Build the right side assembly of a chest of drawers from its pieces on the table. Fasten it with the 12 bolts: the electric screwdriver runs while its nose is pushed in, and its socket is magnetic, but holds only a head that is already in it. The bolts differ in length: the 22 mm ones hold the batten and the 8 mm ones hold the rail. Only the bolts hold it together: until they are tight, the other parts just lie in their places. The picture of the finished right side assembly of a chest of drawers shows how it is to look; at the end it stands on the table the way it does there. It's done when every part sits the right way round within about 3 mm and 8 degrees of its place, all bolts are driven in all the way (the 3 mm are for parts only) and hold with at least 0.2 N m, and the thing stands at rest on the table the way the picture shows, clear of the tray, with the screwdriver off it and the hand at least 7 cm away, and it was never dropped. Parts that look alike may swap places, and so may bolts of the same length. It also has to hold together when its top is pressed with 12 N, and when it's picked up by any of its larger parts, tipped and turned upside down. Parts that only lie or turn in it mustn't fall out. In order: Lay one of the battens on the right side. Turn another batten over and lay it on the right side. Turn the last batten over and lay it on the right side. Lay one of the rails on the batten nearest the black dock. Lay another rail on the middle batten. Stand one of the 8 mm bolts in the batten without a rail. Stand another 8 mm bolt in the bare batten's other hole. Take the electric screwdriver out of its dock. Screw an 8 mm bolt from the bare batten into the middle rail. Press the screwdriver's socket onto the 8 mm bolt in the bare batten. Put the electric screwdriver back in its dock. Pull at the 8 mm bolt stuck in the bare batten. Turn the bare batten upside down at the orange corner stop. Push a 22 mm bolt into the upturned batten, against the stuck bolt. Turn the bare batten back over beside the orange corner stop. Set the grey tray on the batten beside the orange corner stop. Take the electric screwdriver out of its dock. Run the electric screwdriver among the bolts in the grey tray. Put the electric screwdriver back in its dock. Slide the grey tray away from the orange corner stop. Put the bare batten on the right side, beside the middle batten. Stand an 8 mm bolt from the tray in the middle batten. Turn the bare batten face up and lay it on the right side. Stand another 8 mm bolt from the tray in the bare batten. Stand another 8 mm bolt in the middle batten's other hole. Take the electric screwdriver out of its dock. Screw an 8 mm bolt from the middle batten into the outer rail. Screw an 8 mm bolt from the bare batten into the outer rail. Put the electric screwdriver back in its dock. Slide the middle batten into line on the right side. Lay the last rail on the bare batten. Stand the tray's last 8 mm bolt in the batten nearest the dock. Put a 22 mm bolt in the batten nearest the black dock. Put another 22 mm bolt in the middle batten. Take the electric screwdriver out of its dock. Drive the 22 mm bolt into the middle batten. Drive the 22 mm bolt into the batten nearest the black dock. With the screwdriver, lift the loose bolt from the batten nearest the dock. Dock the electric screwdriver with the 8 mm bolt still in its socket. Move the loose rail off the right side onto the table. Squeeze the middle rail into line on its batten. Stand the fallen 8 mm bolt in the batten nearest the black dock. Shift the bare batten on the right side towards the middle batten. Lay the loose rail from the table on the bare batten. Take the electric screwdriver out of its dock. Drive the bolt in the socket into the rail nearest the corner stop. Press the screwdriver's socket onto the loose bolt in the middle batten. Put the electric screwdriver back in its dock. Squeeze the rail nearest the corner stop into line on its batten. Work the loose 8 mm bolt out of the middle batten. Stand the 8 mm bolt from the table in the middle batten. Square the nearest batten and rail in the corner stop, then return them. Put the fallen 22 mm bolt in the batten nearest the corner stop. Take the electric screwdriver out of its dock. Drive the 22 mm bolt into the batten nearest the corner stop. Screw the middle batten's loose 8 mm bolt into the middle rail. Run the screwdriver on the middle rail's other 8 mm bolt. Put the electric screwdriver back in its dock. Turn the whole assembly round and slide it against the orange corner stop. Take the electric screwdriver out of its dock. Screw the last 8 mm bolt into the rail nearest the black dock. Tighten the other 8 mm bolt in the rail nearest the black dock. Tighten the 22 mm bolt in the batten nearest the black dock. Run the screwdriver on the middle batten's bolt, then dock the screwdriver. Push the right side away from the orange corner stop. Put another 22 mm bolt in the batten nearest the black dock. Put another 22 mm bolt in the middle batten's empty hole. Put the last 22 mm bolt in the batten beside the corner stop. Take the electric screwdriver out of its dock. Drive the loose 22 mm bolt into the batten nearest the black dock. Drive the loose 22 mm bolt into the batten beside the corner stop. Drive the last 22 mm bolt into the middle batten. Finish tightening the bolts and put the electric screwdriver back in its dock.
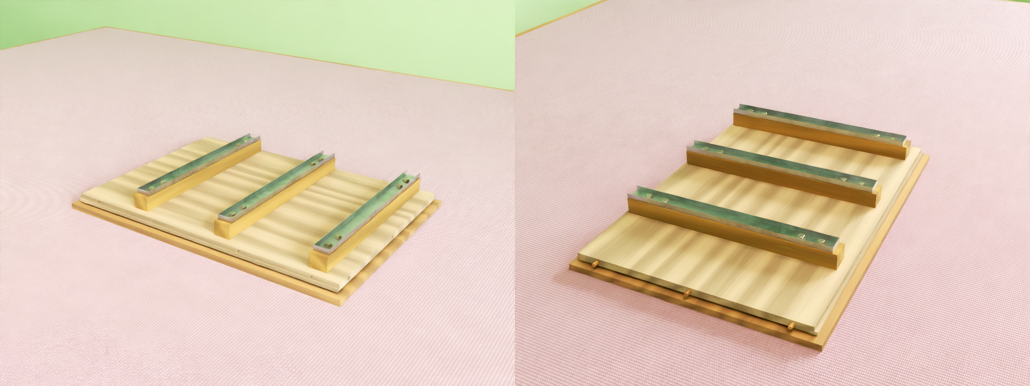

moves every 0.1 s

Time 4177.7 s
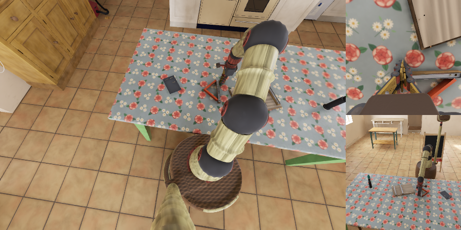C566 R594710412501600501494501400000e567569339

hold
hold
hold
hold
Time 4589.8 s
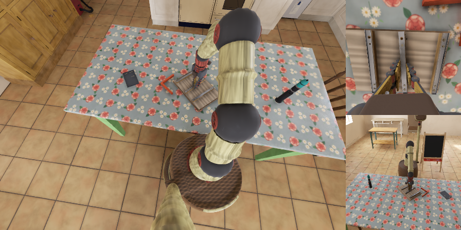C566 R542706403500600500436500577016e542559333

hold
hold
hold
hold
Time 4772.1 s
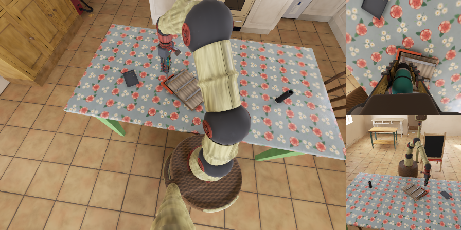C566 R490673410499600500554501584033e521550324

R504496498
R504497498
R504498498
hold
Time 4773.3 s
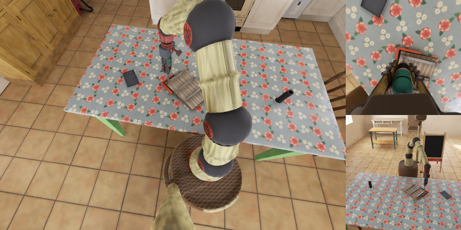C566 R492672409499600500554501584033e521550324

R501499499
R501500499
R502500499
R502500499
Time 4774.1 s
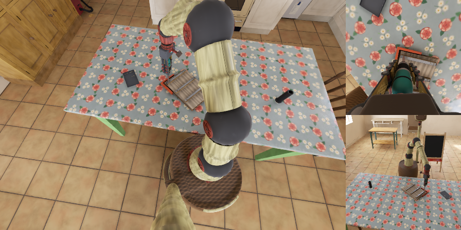C566 R492674409499600500554501584033e521550324

R501499499
hold
hold
hold
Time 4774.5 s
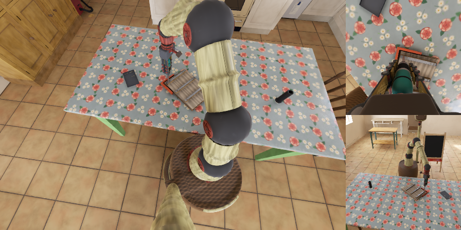C566 R492674409499600500554500584033e521550324

hold
hold
hold
hold
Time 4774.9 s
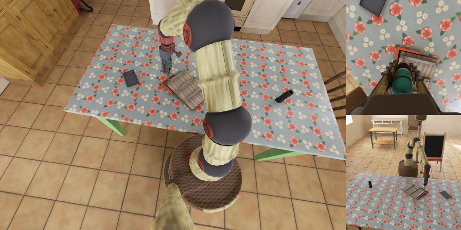C566 R492674409499600500554500584033e521550324

hold
hold
hold
hold
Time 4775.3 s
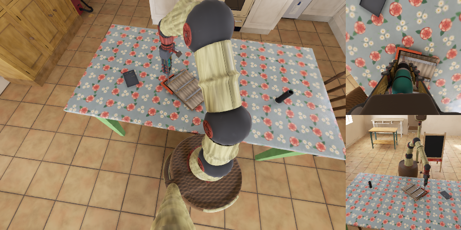C566 R492674409499600500554500584033e521550324

hold
hold
hold
hold
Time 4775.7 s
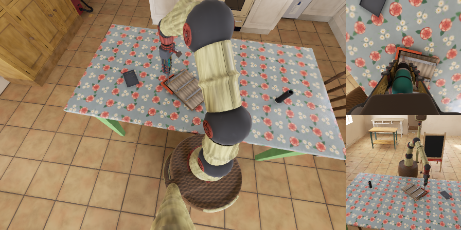C566 R492674409499600500554500584033e521550324

hold
hold
hold
hold
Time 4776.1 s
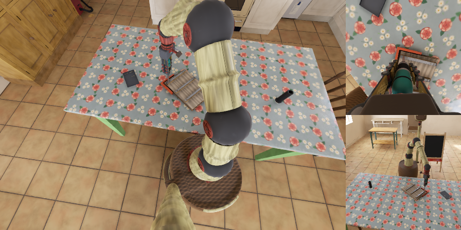C566 R492674409499600500554500584033e521550324

hold
hold
hold
hold
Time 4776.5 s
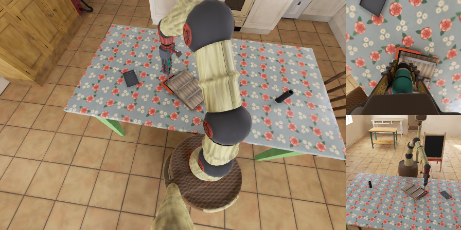C566 R492674409499600500554500584033e521550324

hold
hold
hold
hold
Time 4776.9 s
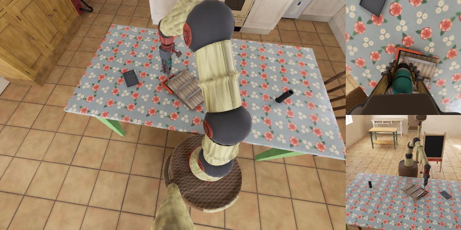C566 R492674409499600500554500584033e521550324

hold
hold
hold
hold
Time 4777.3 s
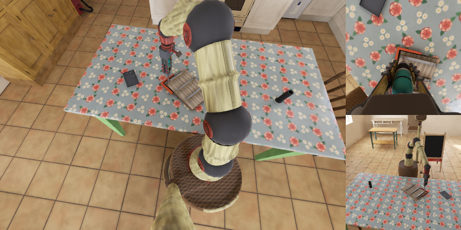C566 R492674409499600500554500584033e521550324

hold
hold
hold
hold
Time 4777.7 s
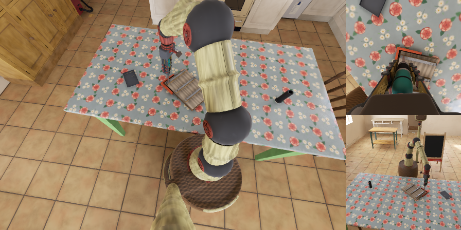C566 R492674409499600500554500584033e521550324

hold
hold
hold
hold
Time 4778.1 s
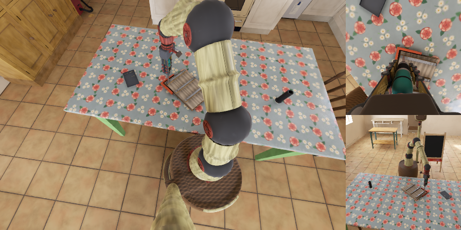C566 R492674409499600500554500584033e521550324

hold
hold
hold
hold
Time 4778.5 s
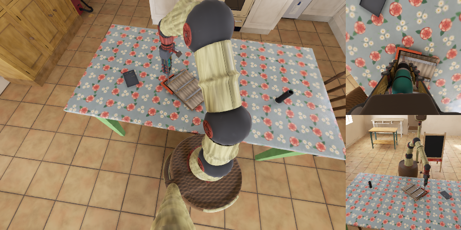C566 R492674409499600500554500584033e521550324

hold
hold
hold
hold
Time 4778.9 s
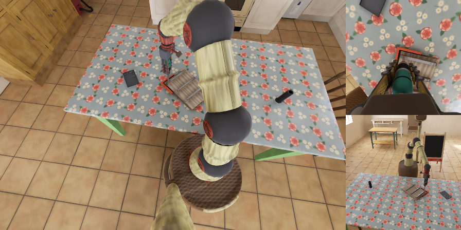C566 R492674409499600500554500584033e521550324

hold
hold
hold
hold
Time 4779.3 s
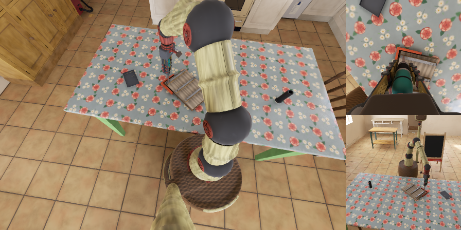C566 R492674409499600500554500584033e521550324

hold
hold
hold
hold
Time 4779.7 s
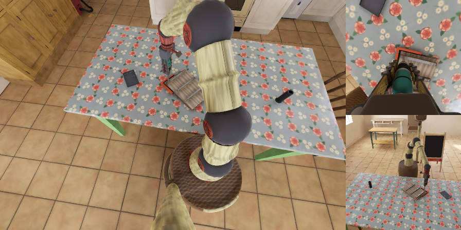C566 R492674409499600500554500584033e521550324

hold
hold
hold
hold
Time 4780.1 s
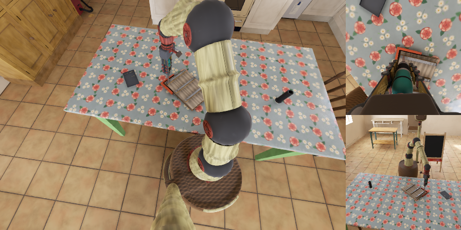C566 R492674409499600500554500584033e521550324

hold
hold
hold
hold
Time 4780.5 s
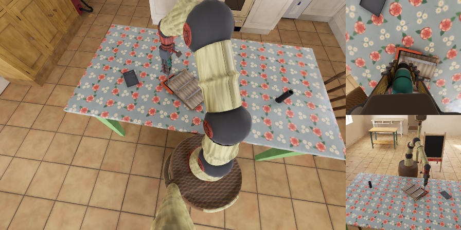C566 R492674409499600500554500584033e521550324

hold
R501497499
R502496499
R502494499
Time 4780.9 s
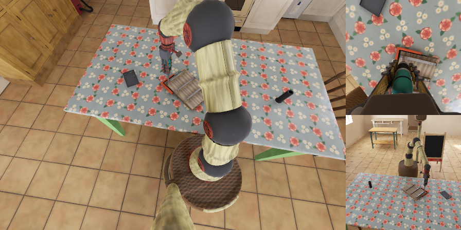C566 R492674409499600500554501584033e521550324

R501493499
R501491499
R501490499
R501488500
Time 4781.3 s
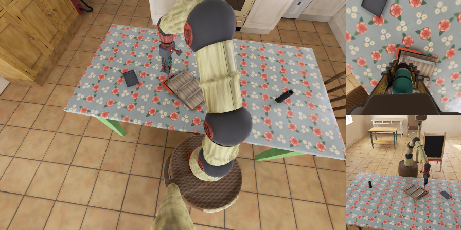C566 R492671409499600500554501584033e522549323

R500487501
R500487501
R499490500
R499493500
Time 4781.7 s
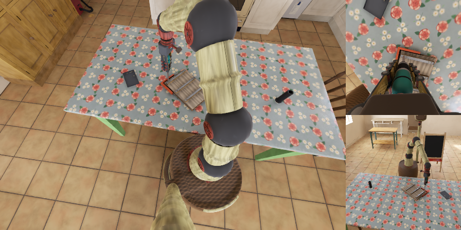C566 R491668410499600500554501584033e522548322

hold
hold
hold
hold
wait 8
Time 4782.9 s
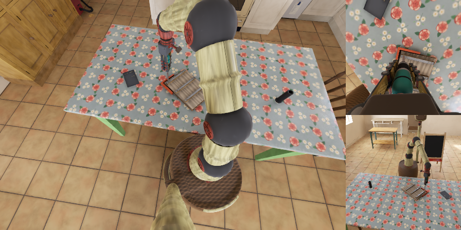C566 R491668410499600500554501584033e522548322

hold
hold
hold
hold
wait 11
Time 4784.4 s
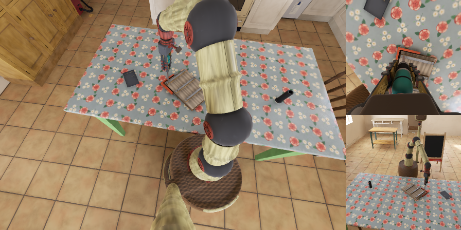C566 R491668410499600500554501584033e522548322

hold
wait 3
R503497498
R506497495500501500500
R511497490501502500500
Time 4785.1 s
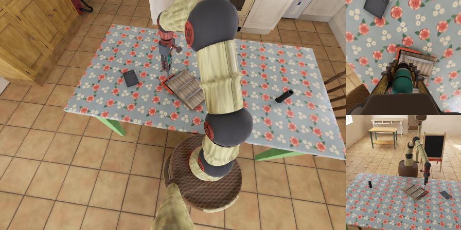C566 R492668409499600500554501584033e522548321

R517497485501503500500
R523497479500505500500
R527496476499506500500
R529497474499506500500
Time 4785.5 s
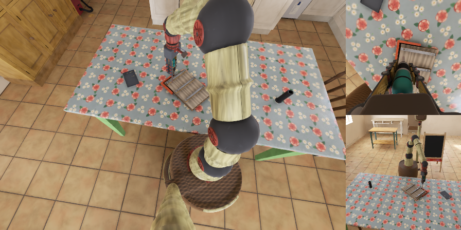C566 R500667401499600501560500580033e527543315

R529498472499506500500
R530498472500506500500
R530498473500506500500
R530498472499506500500
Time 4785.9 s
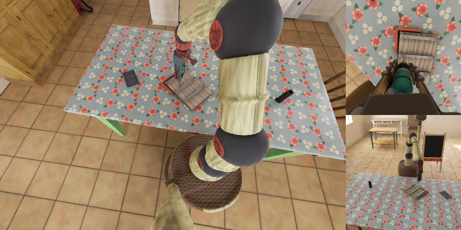C566 R513668390498600501566500575033e533539305

R529498472499506499500
R527498474500505499500
R524499477500505499500
R519500482499504500500
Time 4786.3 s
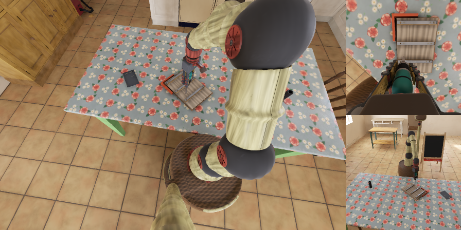C566 R523668381499600501572500570033e537535296

R514502487499503500500
R509503492
R504502496
R501501498
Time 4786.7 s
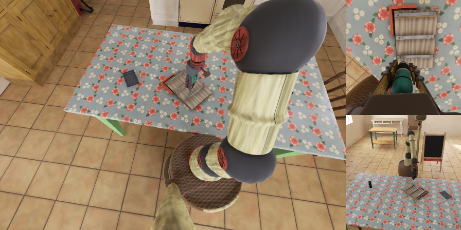C566 R528670376499600500574501567033e538535295

R500500499
hold
hold
hold
hold
